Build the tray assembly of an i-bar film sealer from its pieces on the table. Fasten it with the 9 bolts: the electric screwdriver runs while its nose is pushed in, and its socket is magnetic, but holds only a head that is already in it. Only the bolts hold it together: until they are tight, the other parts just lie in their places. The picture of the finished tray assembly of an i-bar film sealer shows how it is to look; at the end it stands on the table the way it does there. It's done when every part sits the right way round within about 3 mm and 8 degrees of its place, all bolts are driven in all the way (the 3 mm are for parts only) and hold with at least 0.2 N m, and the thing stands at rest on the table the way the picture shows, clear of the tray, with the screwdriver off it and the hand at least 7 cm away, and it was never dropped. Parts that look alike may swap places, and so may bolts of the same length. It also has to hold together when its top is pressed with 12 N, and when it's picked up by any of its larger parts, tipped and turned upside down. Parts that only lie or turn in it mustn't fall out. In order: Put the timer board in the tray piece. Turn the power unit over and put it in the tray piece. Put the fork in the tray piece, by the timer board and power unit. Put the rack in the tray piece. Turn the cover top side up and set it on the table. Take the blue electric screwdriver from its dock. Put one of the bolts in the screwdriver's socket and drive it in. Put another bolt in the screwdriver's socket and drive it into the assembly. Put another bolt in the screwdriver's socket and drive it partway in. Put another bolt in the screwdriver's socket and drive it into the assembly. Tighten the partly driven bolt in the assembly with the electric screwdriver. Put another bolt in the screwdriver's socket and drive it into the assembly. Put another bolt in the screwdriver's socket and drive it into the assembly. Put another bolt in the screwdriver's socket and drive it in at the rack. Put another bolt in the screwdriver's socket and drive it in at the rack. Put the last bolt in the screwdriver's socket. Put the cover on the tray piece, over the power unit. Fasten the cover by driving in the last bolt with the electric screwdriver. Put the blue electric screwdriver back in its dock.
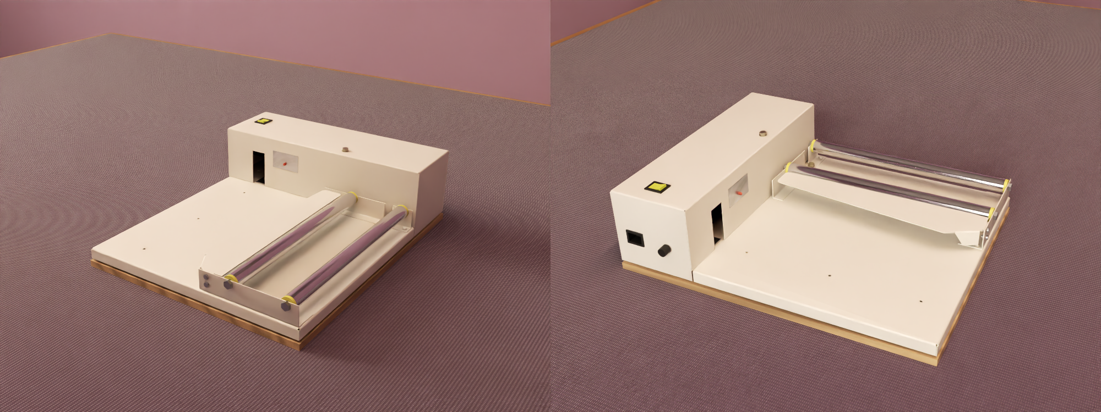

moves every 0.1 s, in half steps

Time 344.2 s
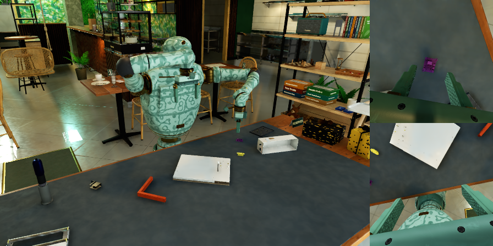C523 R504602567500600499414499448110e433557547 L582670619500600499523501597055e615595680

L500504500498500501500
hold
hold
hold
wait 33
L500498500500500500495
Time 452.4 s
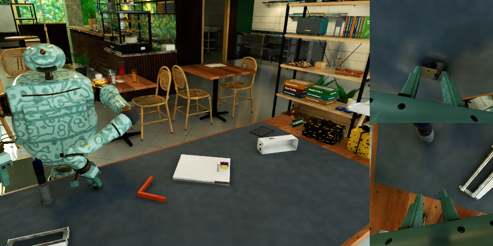C523 R334643450500600499588499453030e261585453 L396684500519591537408502540037e436608527

L498492501
L500484500
L501476502
L501464502
L499456503
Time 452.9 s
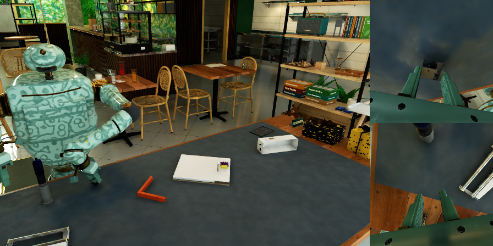C523 R334643450500600499588499453030e261585453 L396678500518591537408502540037e437605527

L498454501
L498456501
L500468500
L500478500
hold
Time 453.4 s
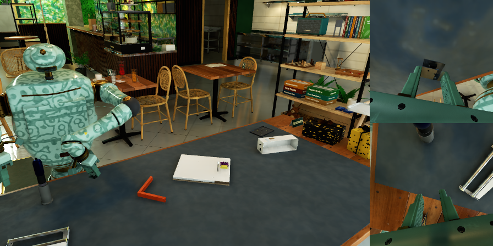C523 R334643450500600499588499453030e261585453 L396670500518591537408502540037e438598527

L500496500
hold
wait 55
B500501500
B501506500
B502513500
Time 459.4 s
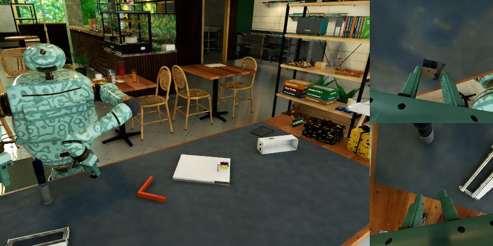C523 R334643450500600499588499453030e262585453 L397669500519591537408502540037e439597528

B503522500
B504530500
B505537499
B506544499
B507550499
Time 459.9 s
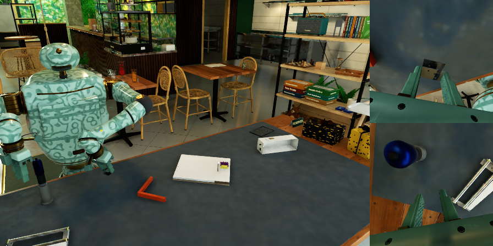C523 R348643456500600499588499453030e278585460 L410670506519591537408502540037e454597535

B508557499
B508561499
B508564499
B509568499
B510571499
